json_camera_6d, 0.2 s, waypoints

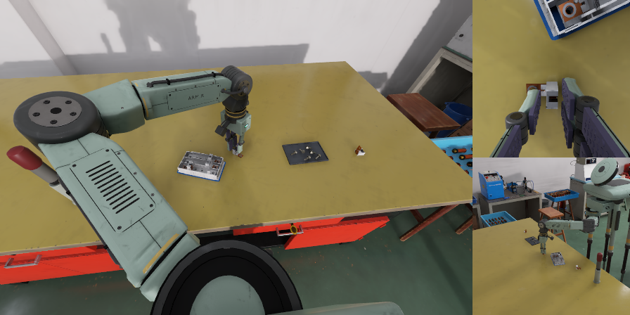R -1 -42 681, 0 63 77, -78 -48 40, 22. Base. Camera 539, 0 -63 -77
{"arm": {"position": [-0.001, -0.042, 0.681], "rotation": [-0.625, 0.606, -0.492, -0.781, -0.482, 0.398], "gripper": 0.022}, "base": [0.000, 0.000, 0.000]}

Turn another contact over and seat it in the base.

{"arm": {"position": [-0.002, -0.039, 0.684], "rotation": [-0.624, 0.607, -0.492, -0.781, -0.482, 0.397], "gripper": 0.022}, "base": [0.000, 0.000, 0.000]}
